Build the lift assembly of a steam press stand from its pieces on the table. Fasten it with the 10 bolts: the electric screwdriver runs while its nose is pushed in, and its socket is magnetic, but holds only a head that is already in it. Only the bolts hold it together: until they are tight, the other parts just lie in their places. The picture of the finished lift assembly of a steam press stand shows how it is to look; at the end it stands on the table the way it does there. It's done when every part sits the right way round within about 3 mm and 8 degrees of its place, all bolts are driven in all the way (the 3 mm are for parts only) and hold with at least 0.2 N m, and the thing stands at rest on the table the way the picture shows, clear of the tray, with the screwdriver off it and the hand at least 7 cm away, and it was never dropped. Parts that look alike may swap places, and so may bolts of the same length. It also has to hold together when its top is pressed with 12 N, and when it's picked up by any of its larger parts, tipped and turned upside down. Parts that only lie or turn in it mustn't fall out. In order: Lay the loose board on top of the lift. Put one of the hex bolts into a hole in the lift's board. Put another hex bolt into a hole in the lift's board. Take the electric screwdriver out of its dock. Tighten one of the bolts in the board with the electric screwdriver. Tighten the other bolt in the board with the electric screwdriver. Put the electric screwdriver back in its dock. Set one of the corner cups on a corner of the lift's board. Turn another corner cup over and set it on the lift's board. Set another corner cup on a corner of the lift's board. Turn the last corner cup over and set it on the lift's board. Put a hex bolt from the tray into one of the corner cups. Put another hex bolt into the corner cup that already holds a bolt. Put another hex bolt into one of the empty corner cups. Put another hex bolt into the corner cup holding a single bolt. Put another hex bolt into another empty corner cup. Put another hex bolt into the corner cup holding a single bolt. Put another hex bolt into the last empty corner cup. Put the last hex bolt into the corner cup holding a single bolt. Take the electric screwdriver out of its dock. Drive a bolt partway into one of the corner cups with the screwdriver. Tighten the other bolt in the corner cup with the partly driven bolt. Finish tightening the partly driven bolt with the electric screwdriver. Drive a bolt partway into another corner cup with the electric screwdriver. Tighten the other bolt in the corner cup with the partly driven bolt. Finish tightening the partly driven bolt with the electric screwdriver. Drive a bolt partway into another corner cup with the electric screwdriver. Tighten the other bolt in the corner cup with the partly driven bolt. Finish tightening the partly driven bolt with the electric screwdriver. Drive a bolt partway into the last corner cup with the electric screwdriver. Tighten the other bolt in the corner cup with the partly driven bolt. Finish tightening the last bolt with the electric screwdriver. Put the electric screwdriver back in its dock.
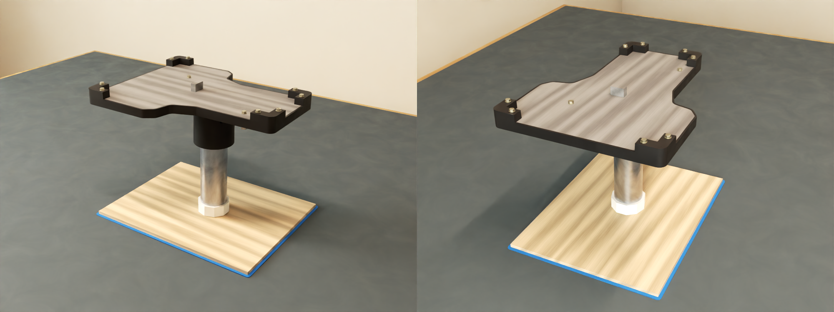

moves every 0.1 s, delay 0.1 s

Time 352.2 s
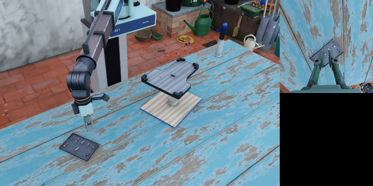C540 R444698432505599488545487412013e445638464

R491507497502478505500
R491507497503478505500
R491507498503478504500
R491508498503478504500
R492508498503479504500
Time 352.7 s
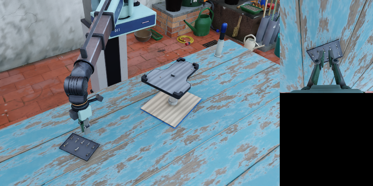C540 R440701430501600493574495433013e443641459

R492508498503481503500
R493506498503484503500
R495505499502488502500
R497503499501492501500
hold
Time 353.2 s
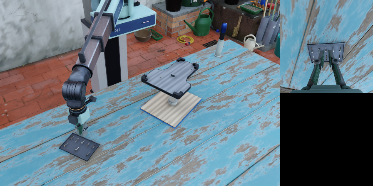C540 R437704429498600497589500454013e442644456

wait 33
R499500500
R499501499
R498505497
R498509494
R496514491501501500500
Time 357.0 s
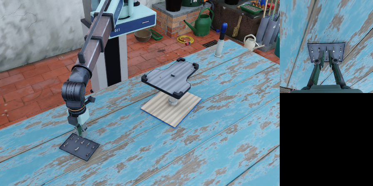C540 R436705429498600497590501456013e441644455

R494518489
R494518490500501500500
R495516492500501500500
R497512495
R498510497
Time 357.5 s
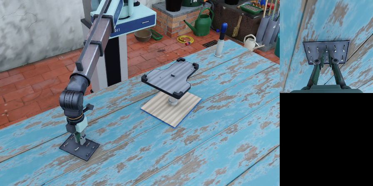C540 R434712425498600498589501455013e439651450

R499507498
R499505499
hold
R500502500
R500501500
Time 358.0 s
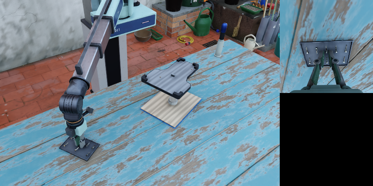C540 R433715424498600498589501455013e439654449

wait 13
R500501500500500500494
R500501500500500500494
R500501500500500500495
R500501500
hold
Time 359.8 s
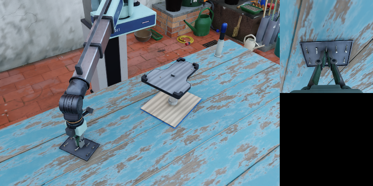C540 R433715424498600498589501455006e438654449

hold
R500500500
R500499500
R500494498
R499487494
R498482487
R495481479
R495484478
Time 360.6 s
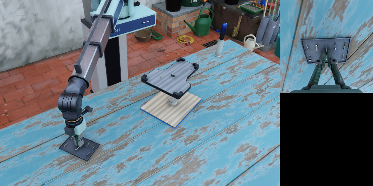C540 R433711422498600498589501455006e438650447

R497490484
R499495492
R500498497
hold
hold
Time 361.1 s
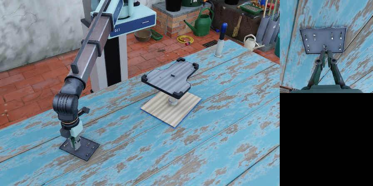C540 R432707415498600498589501455006e437647441

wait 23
R502498501500501501500
R507494505500501503500
R514489510500501505500
R524482517500502508500
R532475523499502510500
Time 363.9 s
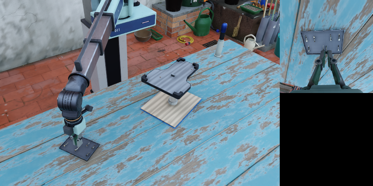C540 R435704418494600498588505453006e440645443

R538468527498503512500
R540463529498503514500
R541462528497503514500
R542464527496503514500
R543465527494503514500
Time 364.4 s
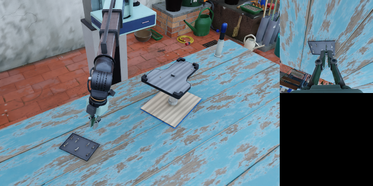C540 R453689430474596496584520449006e465633456

R545466529493503514500
R546465530492503513500
R547464530491503513500
R546464530490502512500
R546464530489502512500
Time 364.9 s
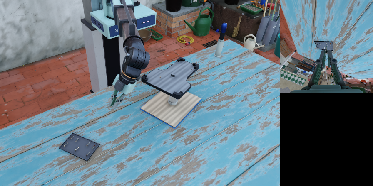C540 R474672443453587486575531442006e493623474

R545466530487502511500
R545467530486501511500
R546469531486501510500
R546473532487500509500
R548482533487499509500
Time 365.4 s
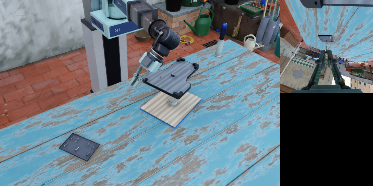C540 R495656458439573470569530434006e518616496

R549490534487498510500
R552497535487497510500
R553501534487497509500
R553502534487496509500
R552502534486495508500
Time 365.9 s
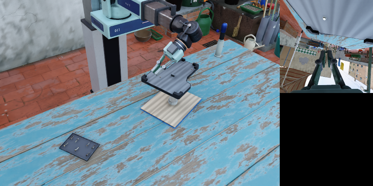C540 R519653473431555454567526430006e541620518

R552502535485494508500
R552501535484494507500
R553501535484493506500
R554502535483492505500
R555502535483492504500
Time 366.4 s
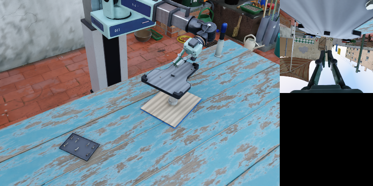C540 R543653489431533436571517432006e561631540

R555503534483492504500
R550505531484492503500
R542507527486493502500
R529510519490495501500
R518512512494497500500
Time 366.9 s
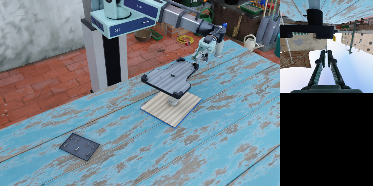C540 R566656504438511422579504438006e578644559

R508512505
R503510502
R501507500
R500504500
hold
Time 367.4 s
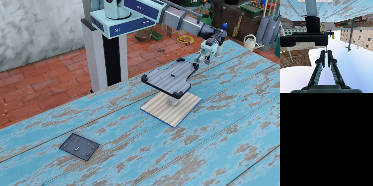C540 R569660506440508420580502440006e582650563

hold
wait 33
R499501500
R498502500
R498503500
R499503500
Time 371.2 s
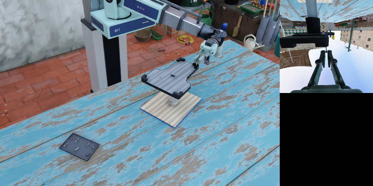C540 R569661506440508420580502440006e581650563

R500503500
hold
R501502499
R500502500
R500502500
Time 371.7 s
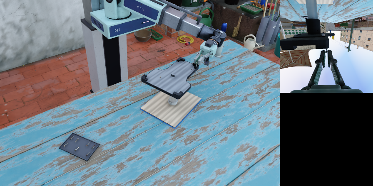C540 R569662506440508420580502440006e581651563

R499502500
hold
hold
R501500500
hold
hold
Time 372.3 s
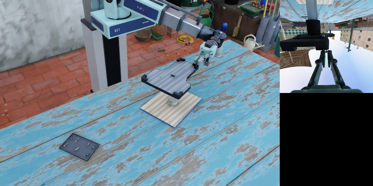C540 R569662506440508420580502440006e581652562

hold
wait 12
R500501500
R500502500
R500503500
R500503501
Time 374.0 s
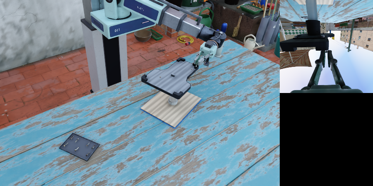C540 R569663506440508420580502440006e581652562

R500503500
R500503500
R500503500
R500503500
R500503500
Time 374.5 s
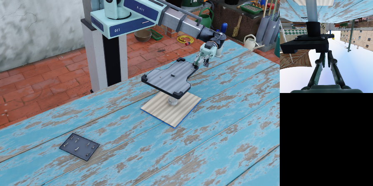C540 R569664506440508420580502440006e581653562

hold
hold
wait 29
R500500500500500500506
hold
hold
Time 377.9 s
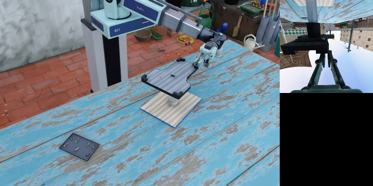C540 R569665506440508420580502440006e581654562

hold
hold
hold
R500499500
R501498501
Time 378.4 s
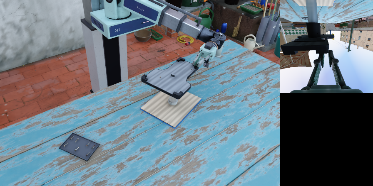C540 R569665506440508420580502440012e581654562

R501497502
R502495504
R503492505
R501488504502501500500
R496486501503502500500
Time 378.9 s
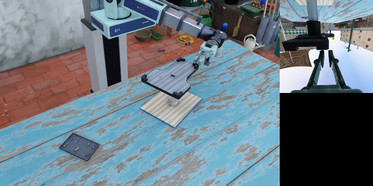C540 R570663508440508421580502440012e582652564

R485487494507503500500
R474491486511504500500
R464495478515506500500
R456500472518507499500
R451502468519507498500
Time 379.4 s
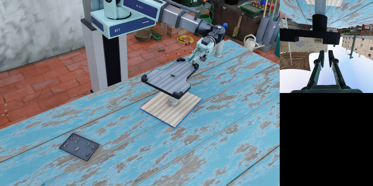C540 R560658502435521427576512436012e577643558

R448503466520507497500
R447503465520507496500
R447505465519506495500
R446504465518505493500
R445502466517505493500
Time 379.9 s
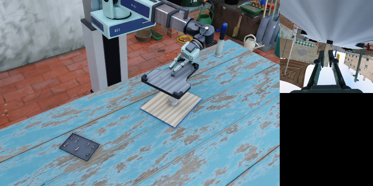C540 R535660486430545445570528434012e559633537

R446501466517504492500
R448503466516504491500
R450506467515503490500
R451511469515502490500
R451516470515501490500
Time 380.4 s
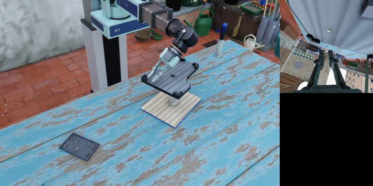C540 R511662471435567464570535438012e537624514

R452520470515500490500
R453524469514499489500
R454528470514499489500
R454530470513498488500
R455532471511498488500
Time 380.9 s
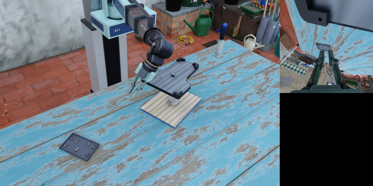C540 R489673457448584482577536447012e513624493

R455531472510498487500
R456531474509497486500
R456530473508497485500
R456530472507497485500
R455530470505497485500
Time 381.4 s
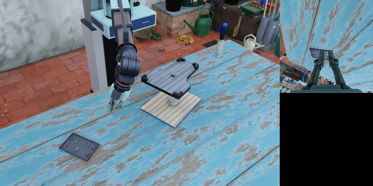C540 R468687444469595494586525455012e486631474

R455529469504496485500
R456527471502496486500
R458525472501496487500
R465520477500497489500
R475515483500498491500
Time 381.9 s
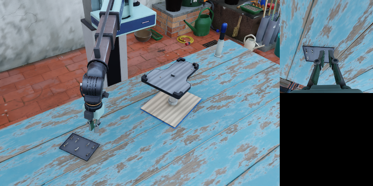C540 R448700430491600498592507462012e457640458

R486510490
R493507495
R497503498499500499500
R499501500
hold
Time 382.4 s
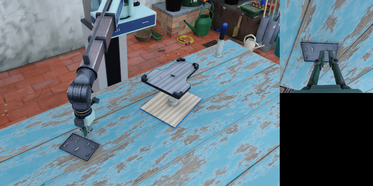C540 R442704426498600498593501463012e447644453

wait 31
R500501499
R499502498
R498505495
R497509492
R497514489501501500500
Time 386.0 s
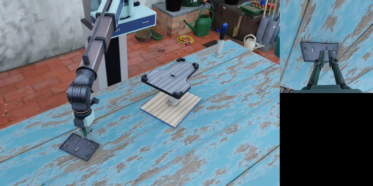C540 R442705426498600497593501463012e446644452

R496517487
R496517488500501500500
R497516490
R499514494500501500500
R500511497
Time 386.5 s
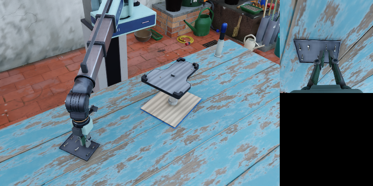C540 R440712421498600498592501462012e445651447

R500508499
R499505500
R499503500
hold
hold
